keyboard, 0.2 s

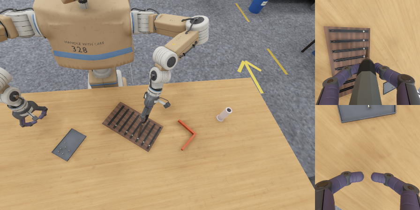R -495 786 320, 0 100 0, -60 0 -80, 12, tips 0 -15 130, 0 14 130. L 25 702 327, -20 90 -38, -41 -43 -80, 23, tips 0 19 145, 0 -20 146. Base. Camera 1637, 11 86 49, 99 -12 0

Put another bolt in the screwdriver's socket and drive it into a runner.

R> a1 f1 x1 L> a1 x15 B 0 1 2.1
